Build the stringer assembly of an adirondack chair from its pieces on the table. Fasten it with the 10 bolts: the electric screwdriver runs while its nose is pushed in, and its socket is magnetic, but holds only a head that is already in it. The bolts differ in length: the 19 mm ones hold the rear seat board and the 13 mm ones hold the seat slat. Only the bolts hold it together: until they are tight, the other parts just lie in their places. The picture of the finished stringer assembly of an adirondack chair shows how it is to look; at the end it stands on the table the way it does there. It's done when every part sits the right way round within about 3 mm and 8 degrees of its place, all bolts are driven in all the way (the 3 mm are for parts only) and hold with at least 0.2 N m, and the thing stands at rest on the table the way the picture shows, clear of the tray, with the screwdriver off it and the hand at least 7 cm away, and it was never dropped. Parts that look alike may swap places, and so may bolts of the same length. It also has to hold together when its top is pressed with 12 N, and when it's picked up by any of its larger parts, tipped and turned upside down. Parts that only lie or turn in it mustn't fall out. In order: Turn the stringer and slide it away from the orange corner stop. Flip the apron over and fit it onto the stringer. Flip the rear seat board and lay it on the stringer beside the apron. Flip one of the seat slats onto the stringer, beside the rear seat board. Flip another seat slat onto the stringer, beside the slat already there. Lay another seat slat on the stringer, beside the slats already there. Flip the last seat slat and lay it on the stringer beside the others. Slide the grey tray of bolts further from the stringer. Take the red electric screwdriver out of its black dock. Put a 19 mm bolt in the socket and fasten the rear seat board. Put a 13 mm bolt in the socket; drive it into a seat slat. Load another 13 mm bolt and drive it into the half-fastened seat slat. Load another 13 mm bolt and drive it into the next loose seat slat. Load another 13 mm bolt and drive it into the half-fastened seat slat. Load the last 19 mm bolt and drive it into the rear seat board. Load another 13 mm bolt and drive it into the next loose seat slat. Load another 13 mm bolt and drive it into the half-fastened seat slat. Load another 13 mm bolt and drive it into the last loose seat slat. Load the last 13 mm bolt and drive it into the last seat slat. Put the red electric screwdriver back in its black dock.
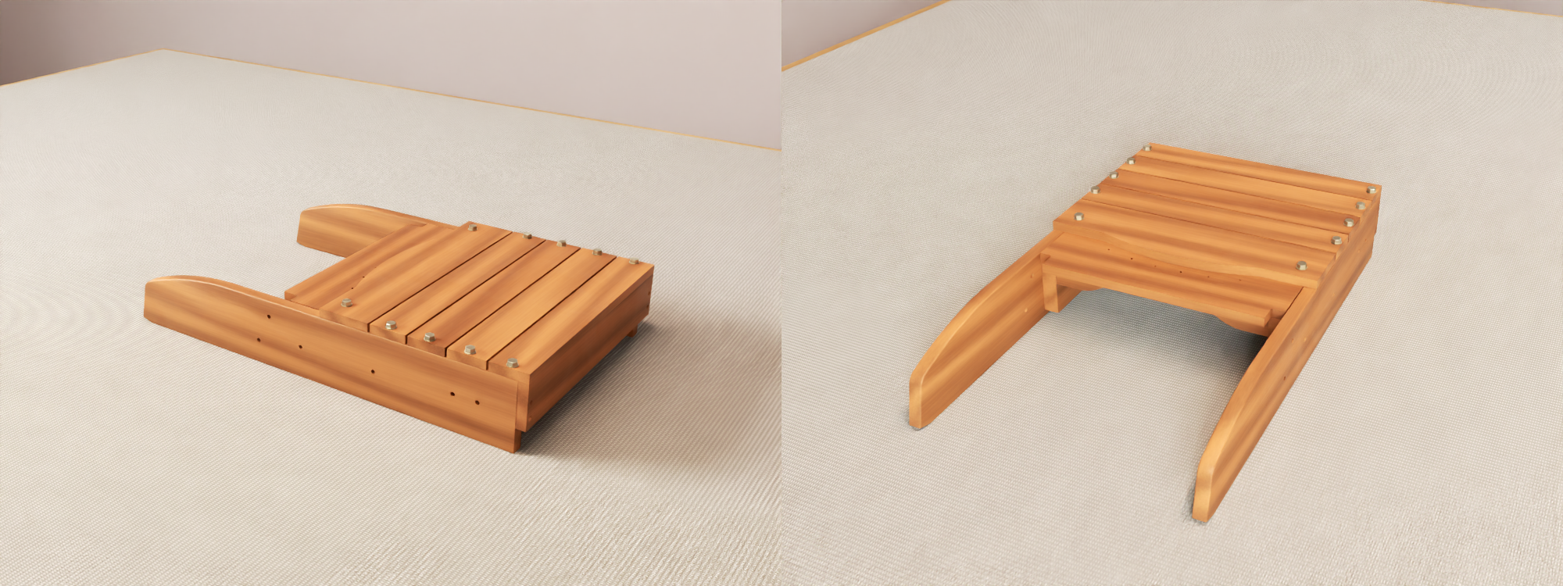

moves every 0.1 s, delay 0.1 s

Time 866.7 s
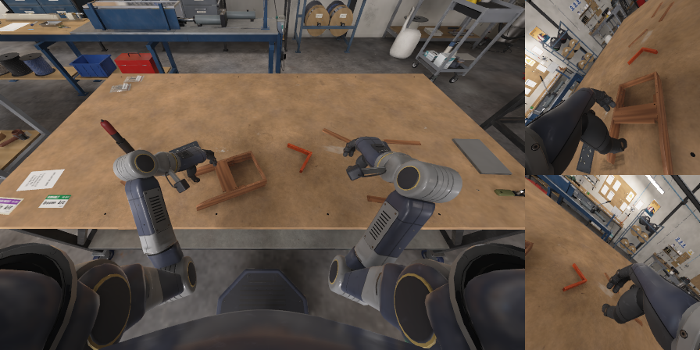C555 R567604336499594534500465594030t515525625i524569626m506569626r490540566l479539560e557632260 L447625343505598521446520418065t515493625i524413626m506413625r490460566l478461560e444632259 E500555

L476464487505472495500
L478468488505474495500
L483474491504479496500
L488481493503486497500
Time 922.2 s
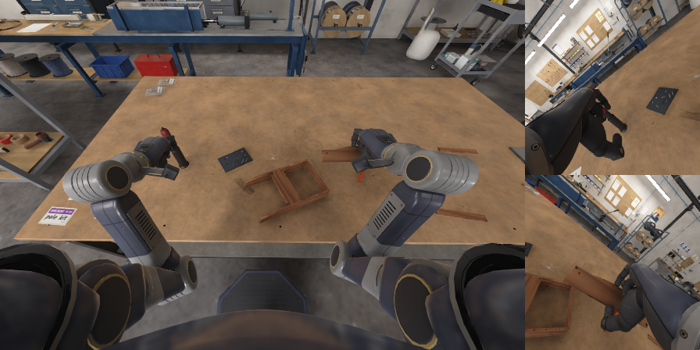C555 R569597336499594534499466594025t516520607i516575607m506545563r490543556l478542551e561629269 L434603335500594534501534406032t515485610i516420613m506456574r490460566l478461559e446631259 E500555

Li501506498m500500497r500500497
Lt500508499i499491500m500500503r500500502l500500502
Lt500511500r500500502l500500502
hold
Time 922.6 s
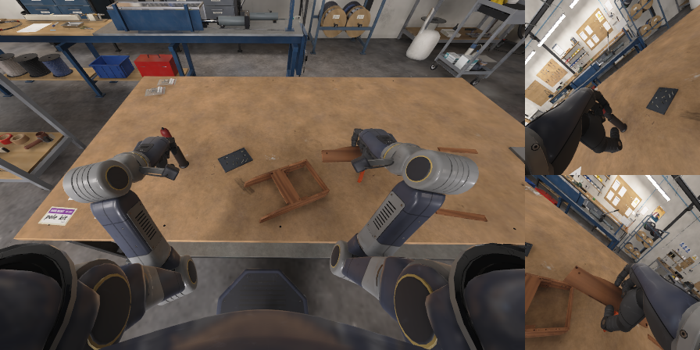C555 R569597336499594534499466594025t516520607i516575607m506545563r490543556l478542551e561629269 L434603335500594534501534406019t515476609i517429610m506456571r490460563l479461557e446631259 E500555

R499499499499501502500 L503500499502502499500m500500501r500500502l500500501
R497499500497502505500 L507500498504505498500i500499500
R494499501494503508500 L514499498508509497500
R492499502492504512500 L521499498512514495500
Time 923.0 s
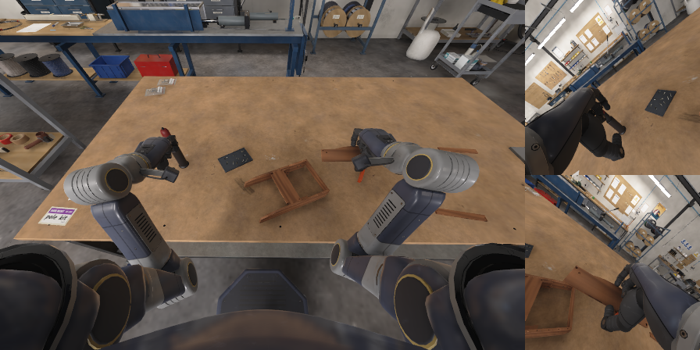C555 R568597336496595532501468595025t516520607i516575607m506545563r490543556l478542551e562628270 L436603335502593537498537407032t515486609i516421610m506456575r490460566l479461559e447632256 E500555

R490499503489506516500 L526499498515517494500
R488499504488506518500 L528499498517519493500
R487499504488506518500e519490513 L529500498517520492500
R487500504488507518500e540491502 L529501498517520492500
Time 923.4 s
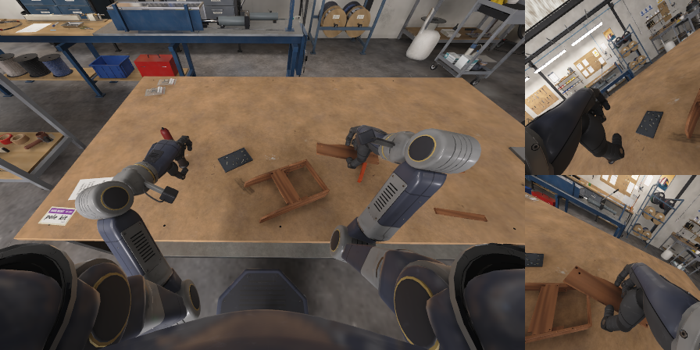C555 R563597338477596518514485598025t516520607i516575607m506545563r490543556l478542551e562624279 L447602335521583552480556419033t515486609i516421610m506456575r490460566l479461559e451633242 E500555

R489501503487507518500e541491499 L529500498518519492500
R489501502487507519500e530491500 L530500499518519492500
R488500503487507519500e519493501 L530500500518520493500
R486500504488507519500e510495502 L529500501518521493500
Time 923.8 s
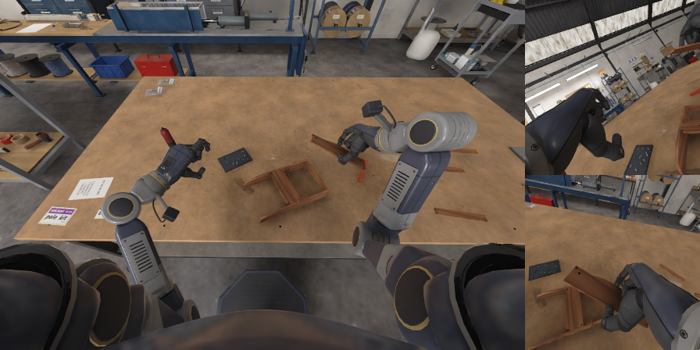C555 R556597339453588503525510596025t516520607i516575607m506545563r490543556l478542551e577620280 L461602336546564562468577445033t515486609i516421610m506456575r490460566l479461559e454632233 E500555

R486500504488507518500e504497502 L529500501518521492500
R487501503488507518500e503499500 L529500500517520492500
R487501502488506519500e505500497 L529500500518519492500
R487502502487506519500e507500495 L530500500518520493500
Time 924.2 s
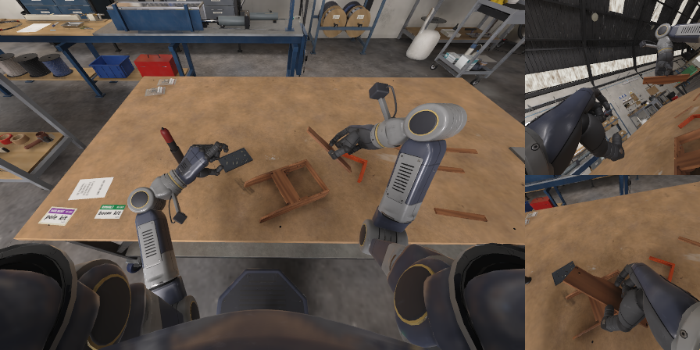C555 R550597340431572494529535589025t516520607i516575607m506545563r490543556l478542551e580618281 L475602336571541558465591478033t515486609i516421610m506456575r490460566l479461559e452633237 E500555

R487502502487507518500e507501493 L530500501517520493500
R486502502488507518500e507502491 L530500502517520493500
R486502502488507518500e506503490 L530500502517520493500
R486502502488507518500e505503489 L531500502517520493500
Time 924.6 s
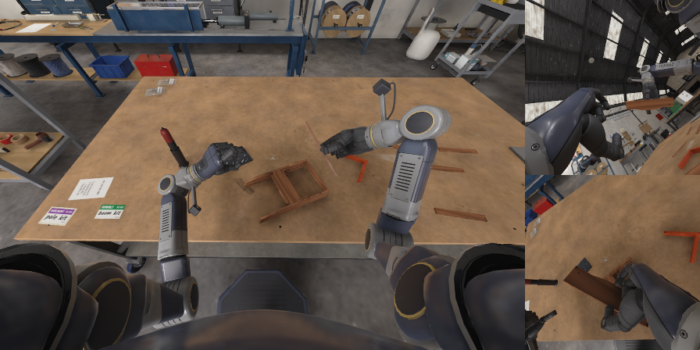C555 R543597341413548490524559577025t516520607i516575607m506545563r490543556l478542551e583619278 L489601336589519541474596513033t515486609i516421610m506456575r490460566l479461559e449633249 E500555

R486502501488507519500 L532500502517519493500
R486502501488507519500 L533500503516517494500
R486501501488506517500 L536499503512514495500
R487501500489505515500 L540499503508510497500
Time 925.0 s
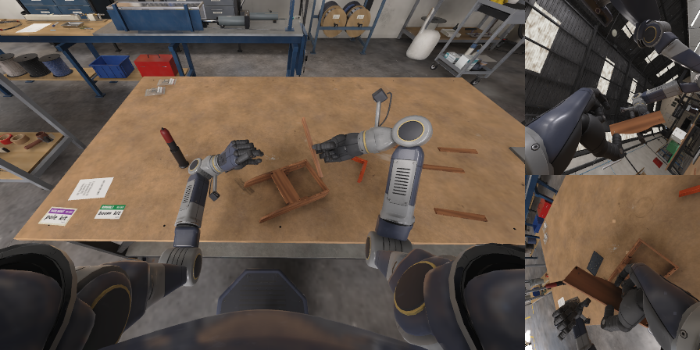C555 R537597343402520493512578562025t516520607i516575607m506545563r490543556l478542551e582622273 L504601337599501516492590542033t515486609i516421610m506456575r490460566l479461559e449629268 E500555

R491501499493504511500 L541498501505505499500
R494501499495503508500 L539498501
L530498500500500500500
L520499500
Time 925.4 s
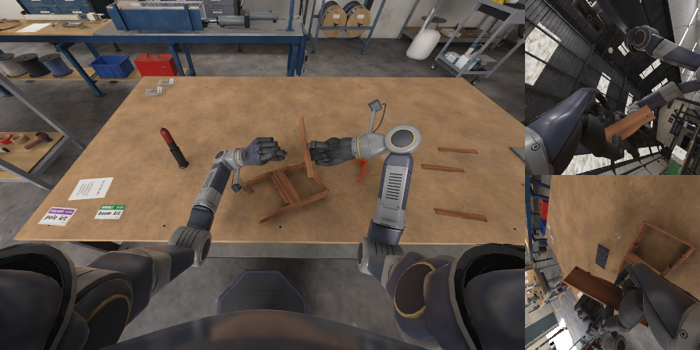C555 R533597343400501498500586550025t516520607i516575607m506545563r490543556l478542551e577624270 L521600338600497507499586550033t515486609i516421610m506456575r490460566l479461559e454624277 E500555

L509500500
L502499499
L499499499
R499499499
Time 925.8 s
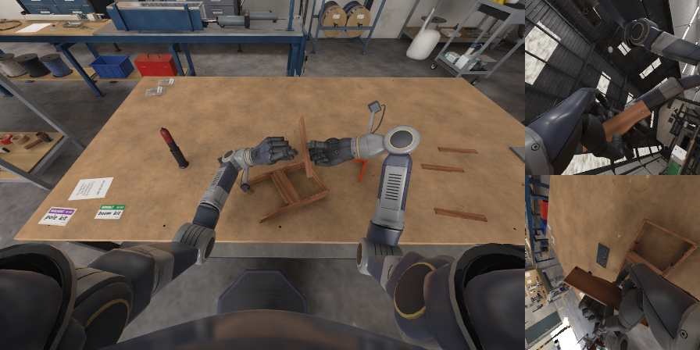C555 R532597343400501498500587550025t516520607i516575607m506545563r490543556l478542551e577624270 L527600338600497507499587550033t515486609i516421610m506456575r490460566l479461559e456623279 E500555

hold
hold
Rt501509498
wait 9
Rt500509498
hold
hold
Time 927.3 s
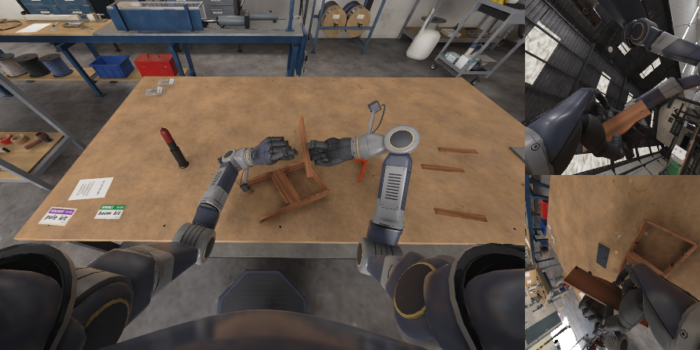C555 R532597343400501498500587550025t517520607i516574607m506545563r490543556l478542551e577624271 L527600338600497507499587550033t515486609i516421610m506456575r490460566l479461559e456623279 E500555

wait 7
L500499499
L502499499
L506499498500499500500
L510499498500498500500
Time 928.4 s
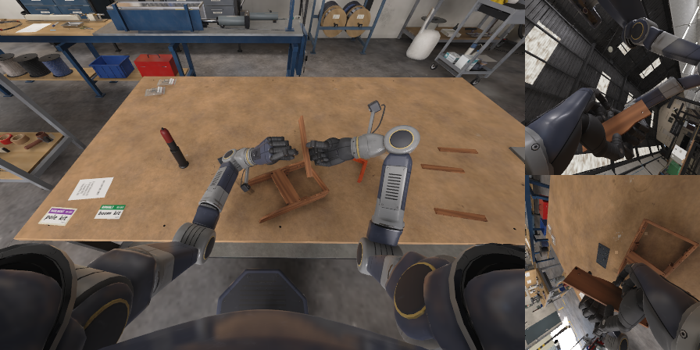C555 R532597343400501498500587550025t516520607i516574607m506545563r490543556l478542551e577624271 L528600338600497507499587550033t515486609i516421610m506456575r490460566l479461559e456623279 E500555

L512499499500497500500
L512498499
L511499499499498499500
L510499499
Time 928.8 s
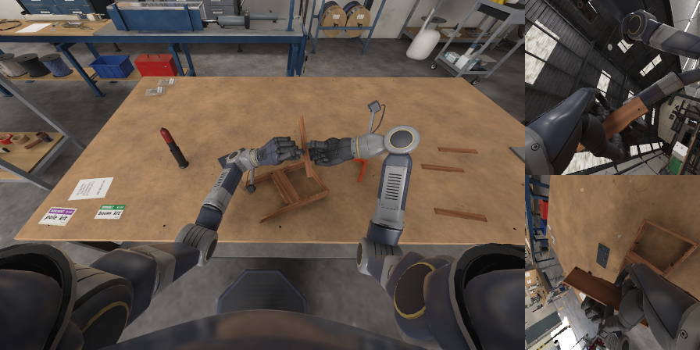C555 R532597343400501498500587550025t516520607i516574607m506545563r490543556l478542551e577624271 L533600338599497510497587550033t515486609i516421610m506456575r490460566l479461559e458623278 E500555

L507499500
L504499500
L503499499
hold
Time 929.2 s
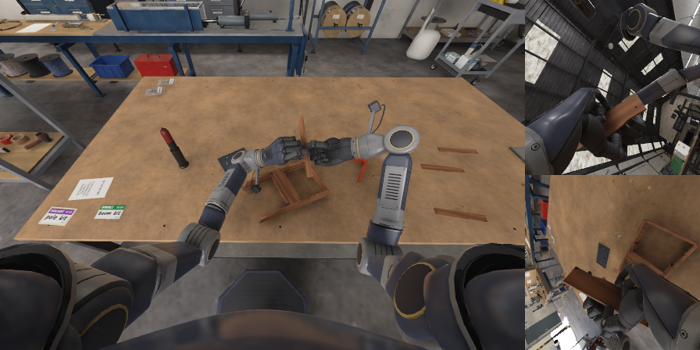C555 R532597343400501498500587550025t516520607i516574607m506545563r490543556l478542551e577624271 L536599339599497511498587549033t515486609i516421610m506456575r490460566l479461559e459623279 E500555

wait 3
Lt501497498i501503498
Lt500497500i500502500m500500499r500500499
Lt500494499i500506499m500500497r500500498l500500498
Lt501491499i501508498r500500497
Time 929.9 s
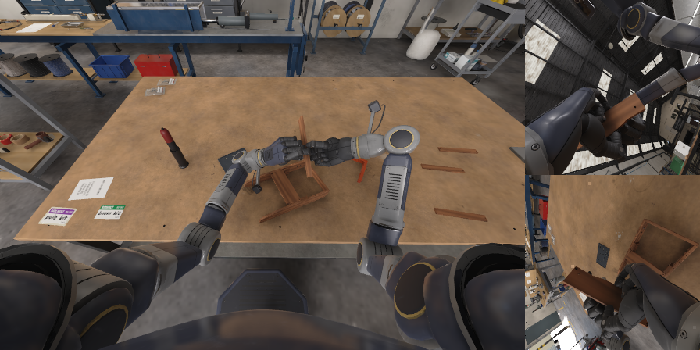C555 R532597343400501498500587550025t516520607i516574607m506545563r490543556l478542551e577624271 L537599339599497511498587549029t516484608i516423609m506456574r490460566l479461559e459623279 E500555

Lt501491498i502508497m500500497r500500497l501500497
Lt500501499i500498499m500500502r500500502l500500502
Lt500501499i500502499
Lt500498499i500505499m500500502r500499501l500500501
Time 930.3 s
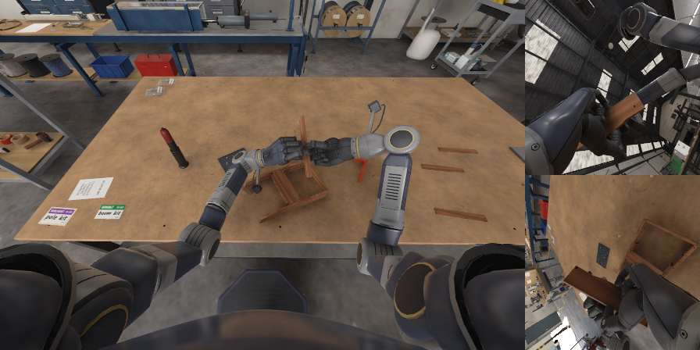C555 R532597343400501498500587550025t516519607i516574607m506545563r490543556l478542551e577624271 L537599339599497511497587549026t516481607i517425608m506456572r490460565l479461558e459623279 E500555

Lt500494498i501508498m500500497r500500497l500500498
Lt501491498i502510497
Lm500500497r500500497l501500497
Lt501491498m500500497r500500497
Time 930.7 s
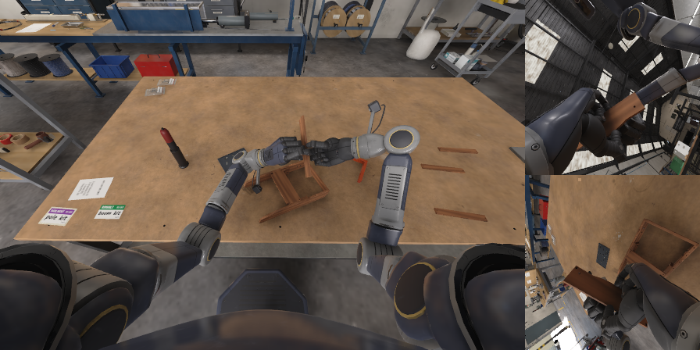C555 R532597343400501498500587550025t516520607i516574607m506545563r490543556l478542551e577624271 L537599339599497511498587549024t516481606i517427608m506456571r490460563l479461557e459623279 E500555

Li501509497m500500497l501499498
Rt501510497i501490497 Lm500500497r500500497l500500498
Lm500500497l500500498
Lm500500497r500499497l500500498
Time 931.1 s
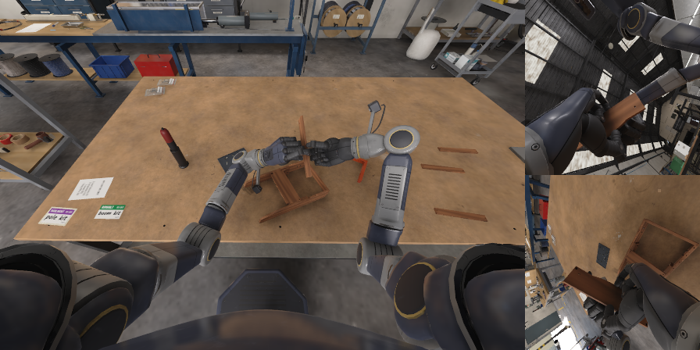C555 R532597343400501498500587550024t516520607i516574607m506545563r490543556l478542551e577624271 L537599339599497511498587549024t517481607i517427608m506456567r490460560l479460554e459623279 E500555

Lm500500497l500499498
Lm500500497
Lm500499498r499499498l500499499
Rt500509497i501492497 Ll500499499
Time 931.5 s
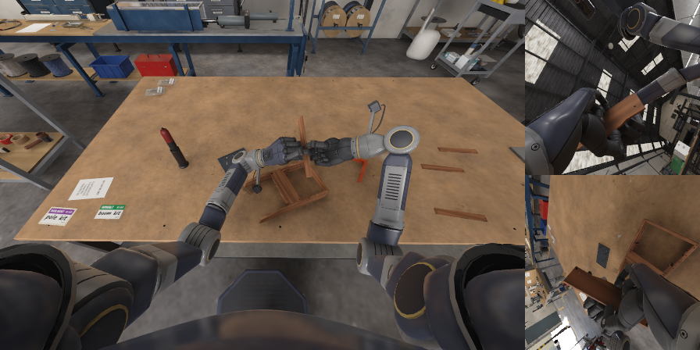C555 R532597343400501498500587550024t516520607i516573607m506545563r490543556l478542551e577624270 L537599339599497511498587549024t517481607i517427608m506456564r490459557l479460552e459623279 E500555

Rt500507498i501493498 Lr500499499
Rt500506498i501494498 Lr500498499l500499499
Rt500502499i500498499
Rt500499500i500501500
R499500499t499496501i499506501
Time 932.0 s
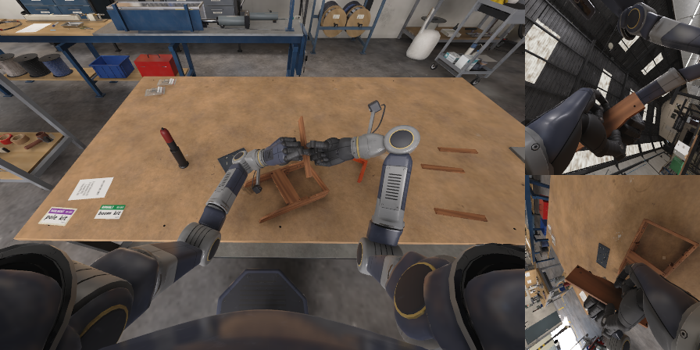C555 R532597343400501498500587550021t516522606i517570606m506545563r490543556l478542551e577624271 L537599339599497511497587549024t517481607i517427608m506455563r490457556l478458551e459623279 E500555

Rt498495501i499506501
Rt499496501i499505501
Ri500503500m500499502r500499501l500499501
Rt501498500m500499504r500498503l500499503
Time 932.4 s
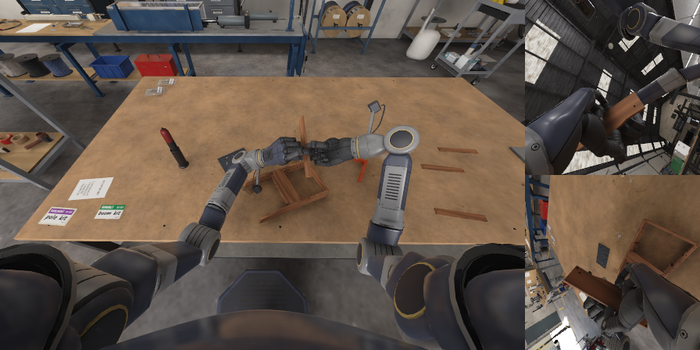C555 R532597343400501498500587550029t515517607i516577608m506545563r490543556l478542551e577624271 L537599339599497511498587549024t517481607i517427608m506455563r490457556l478458551e459623279 E500555

Rt501498500i500501500m500500506r500497504
Rt500497501i499502502m500500506r500499506l501499505 Lt499491498
Rm500500506r500500504
R504499499m500499505r500500503l500500503
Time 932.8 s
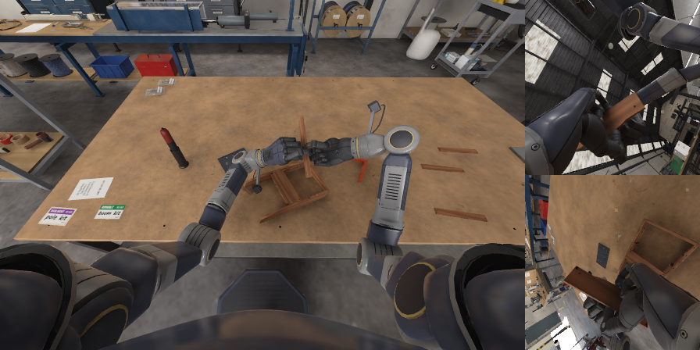C555 R532597343400501498500587550032t516514608i516579609m506544570r490540561l478540555e577624271 L537599339599497511498587549024t517481607i517427608m506455563r490457556l478458551e459623279 E500555

R510499499t500500501r500500502l500500502
R517499499m500500502r500500502 Lt501491498
R521499499r500500502l500500502
R519499499r500500502
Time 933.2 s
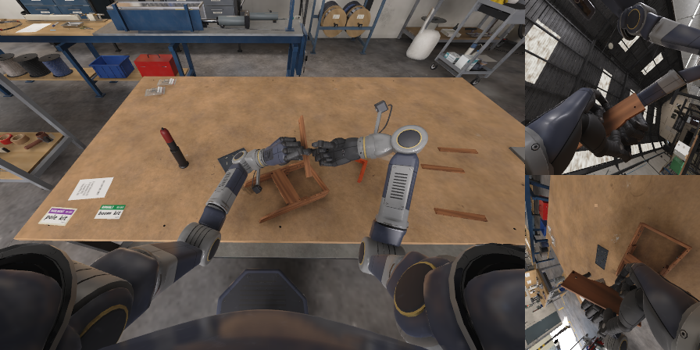C555 R538597343400501498500587550033t515514609i515580609m506544574r490540564l478540558e578624271 L537599339599497511498587549024t516481607i517427608m506455563r490457556l478458551e459623279 E500555

R514500498l500500501
R508500499l501499501
R502499499
hold
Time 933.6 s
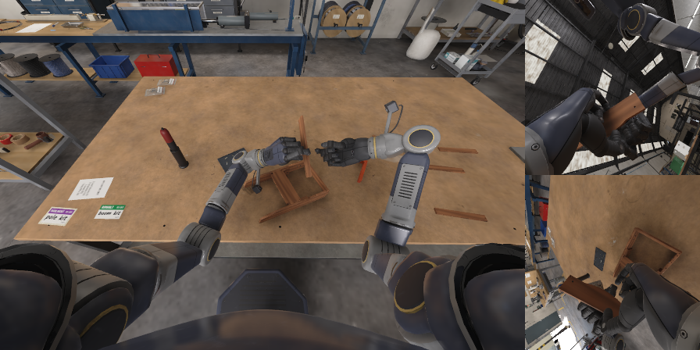C555 R544598343400501498500587550033t515514609i515580609m506544574r490540566l479539559e580623271 L537599339599497511497587549024t516481607i517427608m506455563r490457556l478458551e459623279 E500555

hold
Re480503509
hold
hold
hold
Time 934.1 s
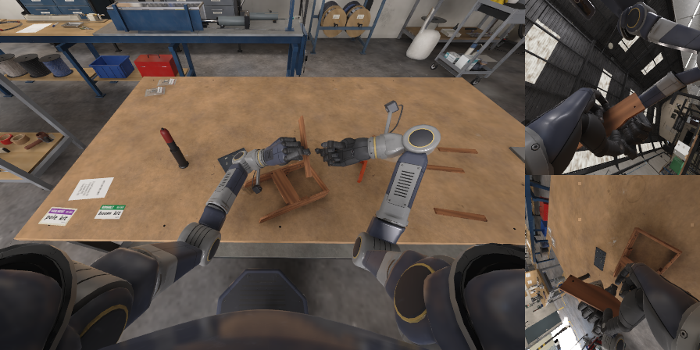C555 R543597343400501498500587550033t515514609i515580609m506544574r490540566l479539560e575624273 L537599339599497511497587549024t516481607i517427608m506455563r490457556l478458551e459623279 E500555

hold
hold
hold
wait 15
R500499499501500498500
